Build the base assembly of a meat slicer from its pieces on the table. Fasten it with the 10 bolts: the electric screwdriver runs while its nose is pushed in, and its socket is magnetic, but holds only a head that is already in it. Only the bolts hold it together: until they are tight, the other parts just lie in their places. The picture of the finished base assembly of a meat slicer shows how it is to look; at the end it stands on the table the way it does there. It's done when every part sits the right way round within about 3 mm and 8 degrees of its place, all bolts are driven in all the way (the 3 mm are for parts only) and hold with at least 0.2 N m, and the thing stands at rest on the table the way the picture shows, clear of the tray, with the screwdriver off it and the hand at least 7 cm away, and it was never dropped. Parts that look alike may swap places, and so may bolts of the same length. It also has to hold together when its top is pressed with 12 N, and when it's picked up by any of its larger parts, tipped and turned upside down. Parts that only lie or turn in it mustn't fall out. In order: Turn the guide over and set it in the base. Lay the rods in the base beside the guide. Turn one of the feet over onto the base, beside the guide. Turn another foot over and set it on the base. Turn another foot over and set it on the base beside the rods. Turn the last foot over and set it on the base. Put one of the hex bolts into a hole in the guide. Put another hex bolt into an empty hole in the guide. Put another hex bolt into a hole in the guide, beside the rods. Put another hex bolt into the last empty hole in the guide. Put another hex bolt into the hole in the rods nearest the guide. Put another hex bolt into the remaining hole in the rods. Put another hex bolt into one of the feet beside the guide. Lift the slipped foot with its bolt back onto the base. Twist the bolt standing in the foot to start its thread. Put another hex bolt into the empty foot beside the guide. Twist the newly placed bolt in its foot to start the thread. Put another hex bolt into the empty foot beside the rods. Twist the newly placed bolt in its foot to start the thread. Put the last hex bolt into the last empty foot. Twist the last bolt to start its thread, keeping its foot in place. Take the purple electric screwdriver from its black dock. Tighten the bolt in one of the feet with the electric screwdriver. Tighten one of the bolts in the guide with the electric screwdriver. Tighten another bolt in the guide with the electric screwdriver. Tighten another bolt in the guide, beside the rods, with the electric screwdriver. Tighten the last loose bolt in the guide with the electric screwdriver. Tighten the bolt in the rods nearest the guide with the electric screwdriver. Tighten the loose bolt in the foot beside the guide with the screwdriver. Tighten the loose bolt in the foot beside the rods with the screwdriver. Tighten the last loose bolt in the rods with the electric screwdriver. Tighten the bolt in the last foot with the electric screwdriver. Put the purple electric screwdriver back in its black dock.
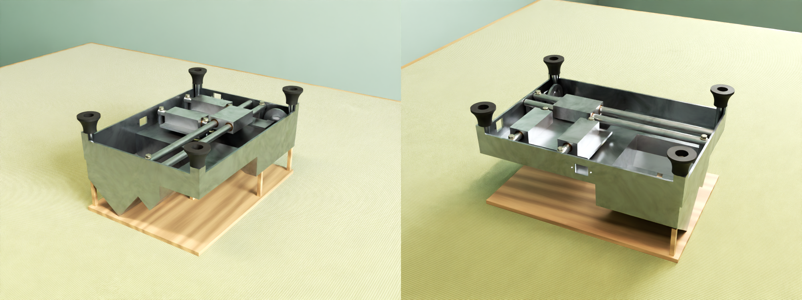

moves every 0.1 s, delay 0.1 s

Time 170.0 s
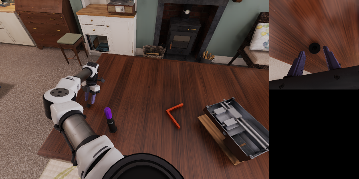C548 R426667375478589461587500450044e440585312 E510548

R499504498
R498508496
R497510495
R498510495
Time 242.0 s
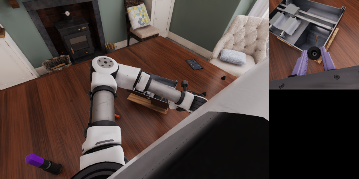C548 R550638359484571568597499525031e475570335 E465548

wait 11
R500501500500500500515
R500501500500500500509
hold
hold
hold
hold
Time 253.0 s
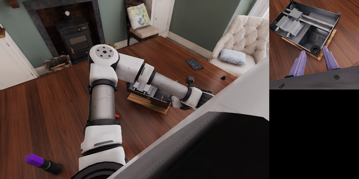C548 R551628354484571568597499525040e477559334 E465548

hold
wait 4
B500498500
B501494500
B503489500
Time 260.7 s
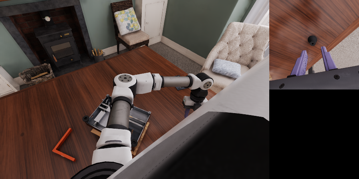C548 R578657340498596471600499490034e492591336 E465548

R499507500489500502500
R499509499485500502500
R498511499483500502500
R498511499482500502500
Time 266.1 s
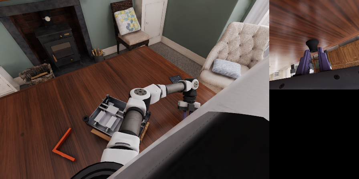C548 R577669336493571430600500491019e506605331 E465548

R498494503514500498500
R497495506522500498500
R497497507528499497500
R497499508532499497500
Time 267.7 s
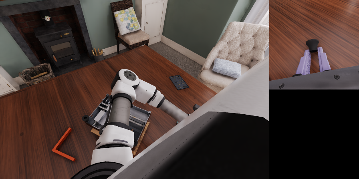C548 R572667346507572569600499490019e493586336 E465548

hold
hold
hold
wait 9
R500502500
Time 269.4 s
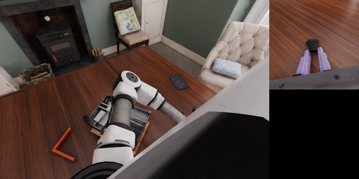C548 R572670347507571570600499490019e494588336 E465548

R500503500
R500502500
hold
R500501500
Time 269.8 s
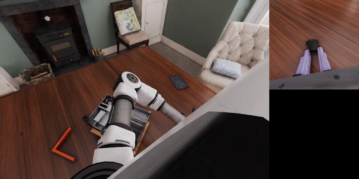C548 R572671347507571570600499490019e494589336 E465548

hold
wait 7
R500501500499500501515
R500501500499500501504
R500501500500500500500
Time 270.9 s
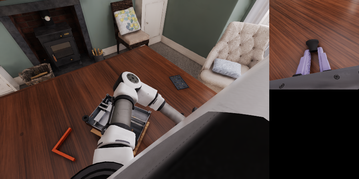C548 R572671347507571570600500490019e494589336 E465548

hold
hold
hold
R500499500500500500521
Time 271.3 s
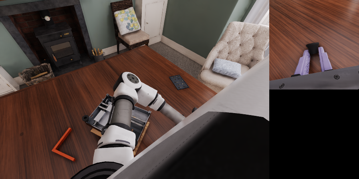C548 R572671347507571570600500490023e494589336 E465548

R500498499
R499496498498500500500
R499494497494500501500
R500493499488500501500
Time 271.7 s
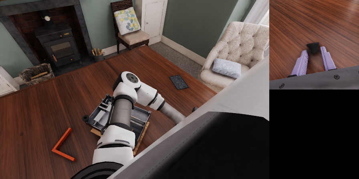C548 R572669346507574567600500490044e493588336 E465548

R500491502481500502500
R500490505474500503500
R500488506469500503500
R501490506468500503500
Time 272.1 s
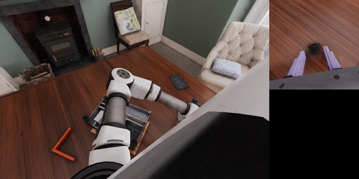C548 R572664348503595532600500491044e485583336 E465548

R501494506467500503500
R500498506467500503500
R500501507467500503500
R501503507468500503500
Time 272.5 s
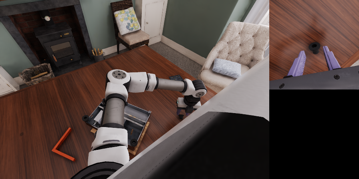C548 R572664351499600490600500491044e487588336 E465548

R502504507471500503500
R501503506477500502500
R501501504485500501500
R500500502492500501500
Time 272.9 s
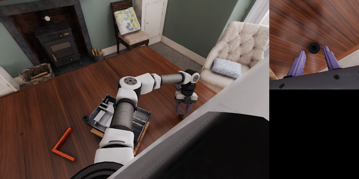C548 R573665353496590456600500491044e498594335 E465548

hold
hold
hold
hold
hold
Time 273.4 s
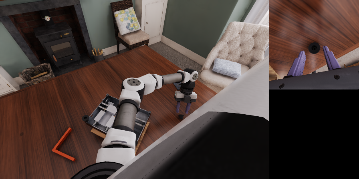C548 R573665353496589455600500491044e499595335 E465548

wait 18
R500501500
R500502499500501500500
R500505498
R500508496500502500500
R500510494500503500500
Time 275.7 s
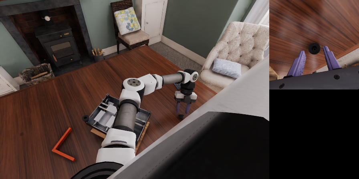C548 R573667353495589455599500489044e499596334 E465548

R500510494
R500508496
R499505498
R499503499
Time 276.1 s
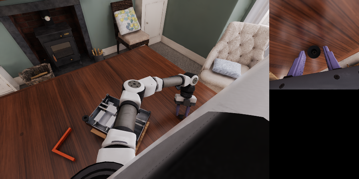C548 R573670351494589455599500487044e499597334 E465548

hold
hold
R500500500500500500476
hold
hold
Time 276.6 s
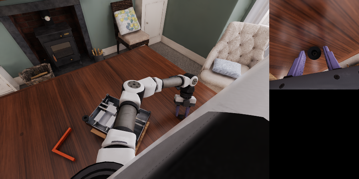C548 R572671351494589455599500487044e499598334 E465548

hold
hold
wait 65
R500498501
R500495501
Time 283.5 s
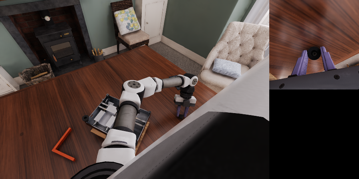C548 R572671351494589455599500487031e499597334 E465548

R497489500502504499500
R493483499504508499500
R487479500507515498500
R482478499511522497500
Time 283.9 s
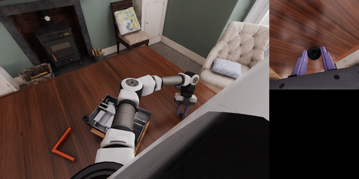C548 R571665351492591459598499479031e495592335 E465548

R478478499513527495500
R476478499513530493500
R476479499512530492500
R478479499511530490500
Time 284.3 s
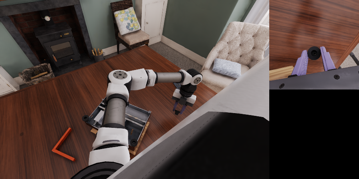C548 R560655350489598485578499437031e480583336 E465548

R479478499510530489500
R479477498509530488500
R479477497508530487500e450497485
R480479497506530486500
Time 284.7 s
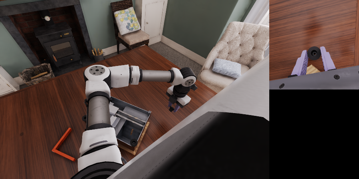C548 R552646349501600500547500412031e460578331 E465548

R480482496504530485500
R480485495502530484500
R480489494500531484500
R480491494499531485500
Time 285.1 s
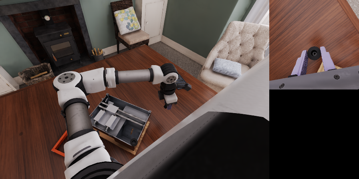C548 R544637347524597500504499400031e440582320 E465548

R480492493498530485500
R480492492496530485500
R479493490494531485500
R478493490492531486500
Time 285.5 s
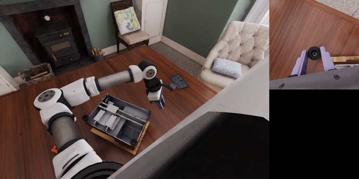C548 R535633344542589481460499408031e430593311 E465548

R477493490491531488500
R476492490490530489500
R479495491491526491500
R484501493492520494500
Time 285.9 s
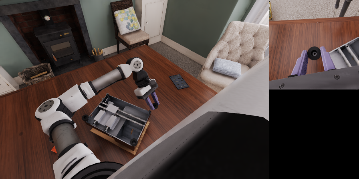C548 R524630339542575449422500437031e431599310 E465548

R490505496495513497500
R495507498497506499500
R498505499
hold
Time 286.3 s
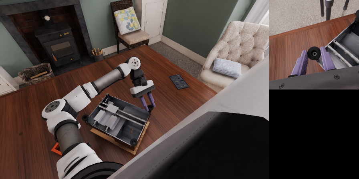C548 R521632338538570440416500447031e433601311 E465548

hold
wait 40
R500501501
R500502501501500500500
R500504500
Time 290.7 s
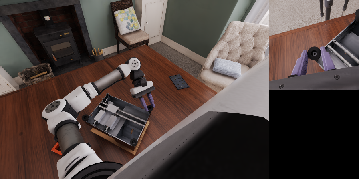C548 R521633338538571440416500446031e433601311 E465548

R499505500501500501500
R499506501501500501500
R500505501
R500504500501500500500
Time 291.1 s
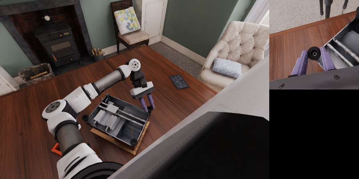C548 R521635338537572441416500446031e433601311 E465548

R500503499
hold
R500501500
hold
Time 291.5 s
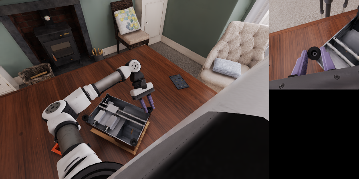C548 R521636338537572442416500446031e433602311 E465548

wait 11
R500501500500500500514
R500501500500500500509
hold
hold
hold
hold
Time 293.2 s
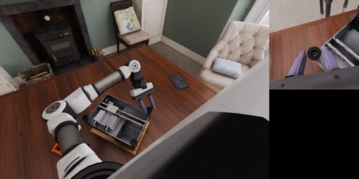C548 R521636338537572442416500446040e433602311 E465548

R500499501
R499497503
R497494505
R494489508
R494488508
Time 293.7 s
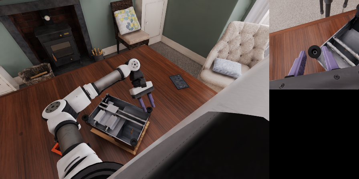C548 R520633340537572442416500446040e433600311 E465548

R496492506
R498496504
hold
hold
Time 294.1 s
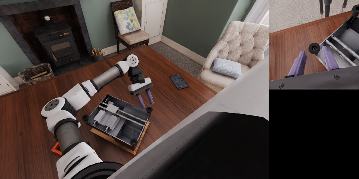C548 R519631342537572442416500446040e433599312 E465548

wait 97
R500500500500500501494
R504500501501502501500
R510500502503504501500
R522501507506508503504
R532501511508512504500
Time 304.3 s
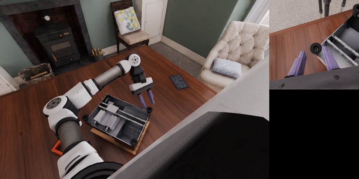C548 R521631343533575442413500450040e438597316 E465548

R540501513510515505500
R543500514512516505500
R545499515513517504500
R547499516513517503500
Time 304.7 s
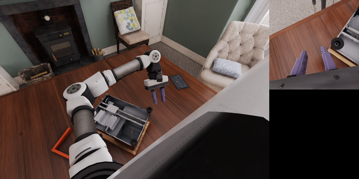C548 R539631349515585449404499471034e458589329 E465548

R547500515513517502500
R546501514514517501500
R547501515514517500500
R548501516514517500500
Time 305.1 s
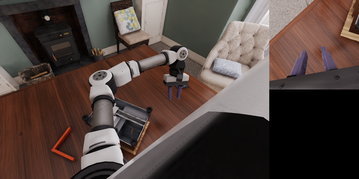C548 R561631356500594466400500499034e480583336 E465548

R549500517514517499500
R550501517514517498500
R550502516513517497500
R549504515513517496500
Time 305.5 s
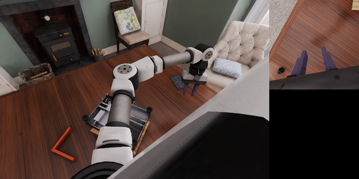C548 R580631362496598483402500521034e501578336 E465548

R547509515513517495500
R546514515512516495500
R545521515511515495500
R544527514511515494500
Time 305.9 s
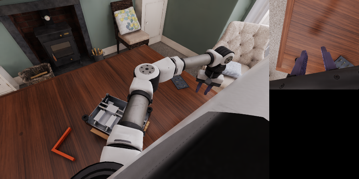C548 R602637368501600502412500547034e518578333 E465548

R543529515510515493500
R542527515510514493500
R540525514509513493500
R536523512508512494500
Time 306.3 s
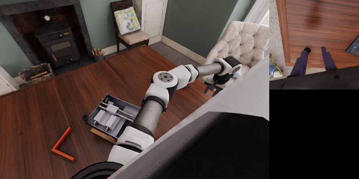C548 R618647373510599513422500562034e532584327 E465548

R526518509506509495500
R516512505504506496500
R507506503
hold
